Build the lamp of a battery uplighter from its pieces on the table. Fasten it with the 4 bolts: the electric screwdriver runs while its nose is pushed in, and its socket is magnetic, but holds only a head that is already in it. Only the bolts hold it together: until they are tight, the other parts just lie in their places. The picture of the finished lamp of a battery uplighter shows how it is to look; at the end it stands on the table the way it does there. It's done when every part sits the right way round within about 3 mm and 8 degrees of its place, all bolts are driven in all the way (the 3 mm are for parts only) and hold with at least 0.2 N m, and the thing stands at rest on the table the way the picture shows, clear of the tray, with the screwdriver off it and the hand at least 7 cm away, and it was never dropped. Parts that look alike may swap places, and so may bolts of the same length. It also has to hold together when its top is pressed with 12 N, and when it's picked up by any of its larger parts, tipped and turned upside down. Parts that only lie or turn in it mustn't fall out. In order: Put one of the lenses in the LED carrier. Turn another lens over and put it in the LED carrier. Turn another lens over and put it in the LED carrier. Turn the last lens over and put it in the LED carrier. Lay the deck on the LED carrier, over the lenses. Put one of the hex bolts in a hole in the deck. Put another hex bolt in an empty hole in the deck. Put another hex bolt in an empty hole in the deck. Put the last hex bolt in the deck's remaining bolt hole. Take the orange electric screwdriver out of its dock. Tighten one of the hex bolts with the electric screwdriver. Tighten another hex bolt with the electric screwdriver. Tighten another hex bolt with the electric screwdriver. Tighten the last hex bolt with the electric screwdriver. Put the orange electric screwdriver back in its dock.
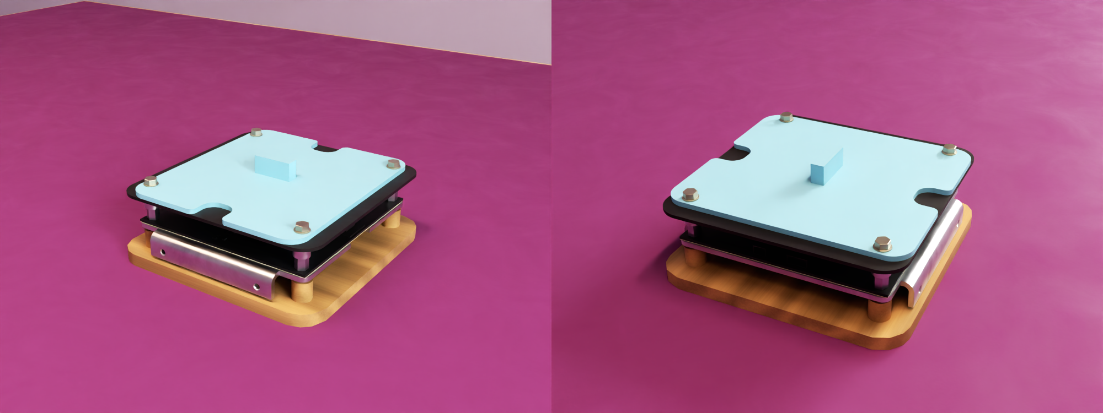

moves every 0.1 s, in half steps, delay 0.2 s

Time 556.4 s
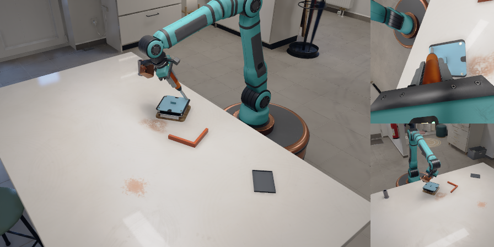C534 R491692616542587524484533407031

R492462525497500505500
R481454543495500507500
R471450562495500510500
R461450578493500511500
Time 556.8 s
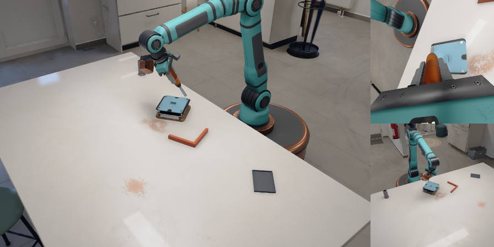C534 R490687619540589522484531406031

R456456590492500512500
R451462597492500512500
R448466600493500514500
R448470600495500512500
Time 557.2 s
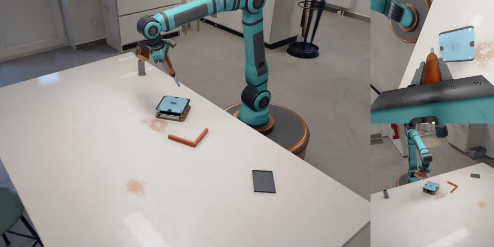C534 R482679634534592518481525405031

R448472600495500512500
R448474600495500512500
R450474601495498512500
R447478601493498514500
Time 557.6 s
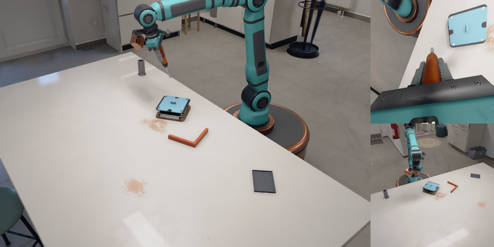C534 R473675652527595514479520404031

R447480601493500514500
R447482601493500514500
R450482601493500511500
R450484601493500511500
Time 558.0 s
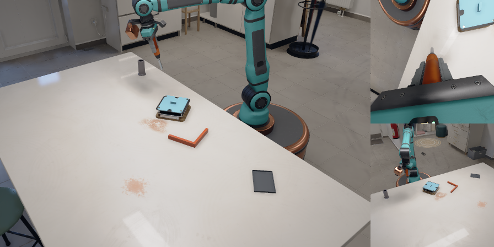C534 R462671672518598509478513403031

R448486600495500512500
R447488601495500512500
R448492600495500512500
R447494601495500512500
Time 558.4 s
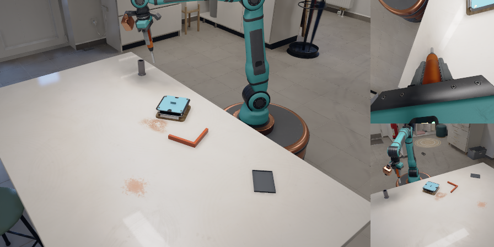C534 R453669690511599505478507403031

R448498600493500514500
R450502595493500514500
R455510589493500511500
R462518575497500508500
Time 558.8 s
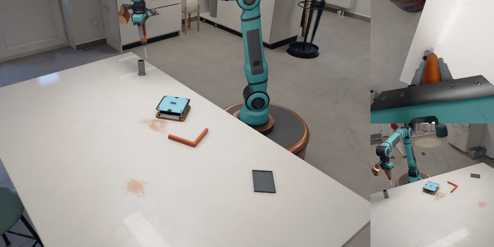C534 R444670708503600500477501403031

R472524556498500507500
R485524534
R495518515
R498510504
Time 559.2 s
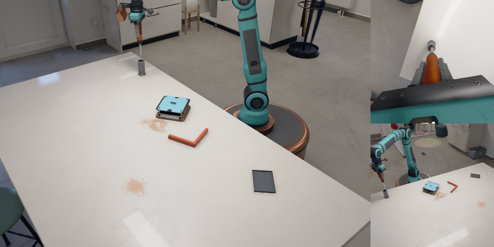C534 R439674717500600499477499403031

R500504500
R502500499498500501500
hold
hold
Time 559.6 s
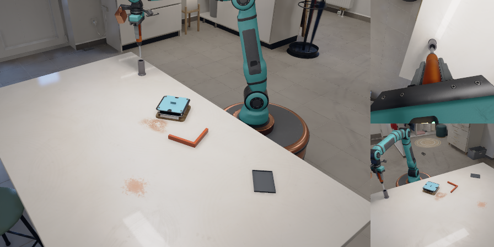C534 R438676718500600499477499403031

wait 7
R504500499501500502500
R504508499
R506526498501500504500
R506544498
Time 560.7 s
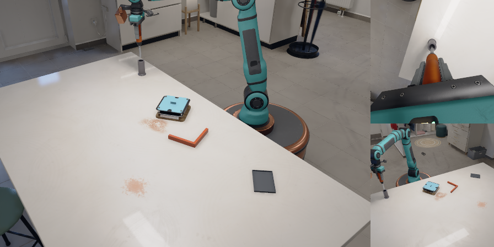C534 R439677718499600499477498403031

R506564498
R504574499
R503578497
R503572497
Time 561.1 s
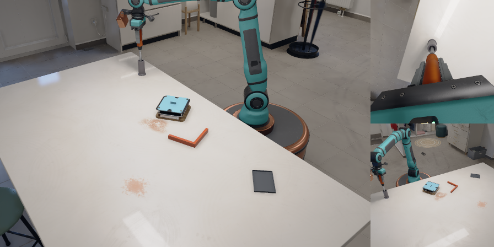C534 R439686718498600499477498403031

R503554497
R503536500
R503520500
R503510500
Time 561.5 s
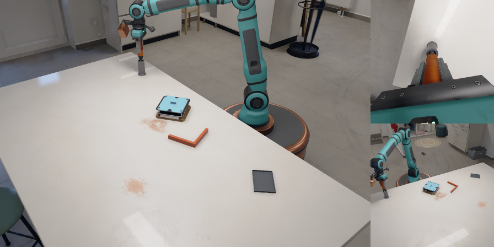C534 R439698717498600499477498403031

hold
R503500500
hold
hold
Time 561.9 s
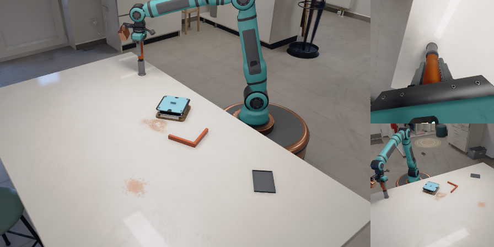C534 R439701717497600498477498403031

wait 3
R503498500501500502521
hold
hold
R502498499
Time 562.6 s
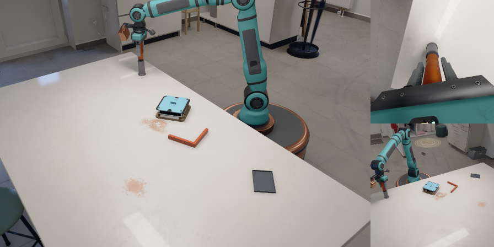C534 R439701718497600498477498403052

hold
R502492499
R502486499
R502470499
R502454499
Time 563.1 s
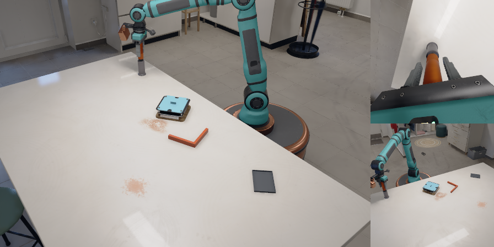C534 R439700718497600499477498403052

R503434500
R501420502
R501412502
R503408500
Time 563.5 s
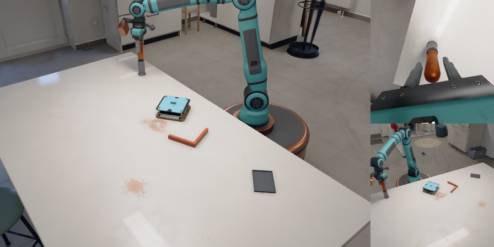C534 R439690718497600499477498403052

R504414499
R506424498
R505444496
R503462497
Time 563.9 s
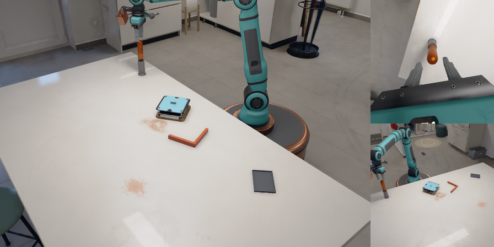C534 R439674718497600499477498403052

R502478499
R502488499
hold
hold
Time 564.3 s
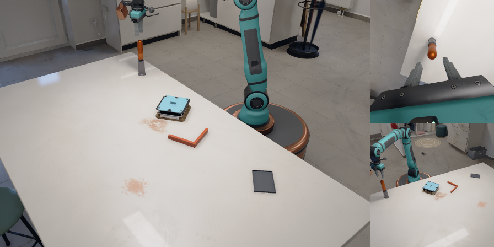C534 R439671718497600499477498403052

hold
hold
hold
hold
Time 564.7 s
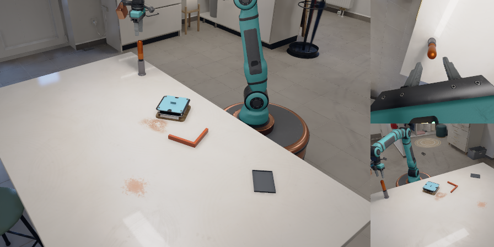C534 R439670718497600499477498403052

hold
hold
hold
hold
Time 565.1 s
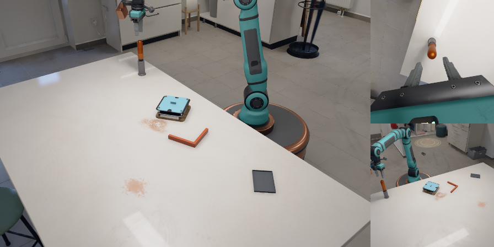C534 R439670718497600499477498403052

done
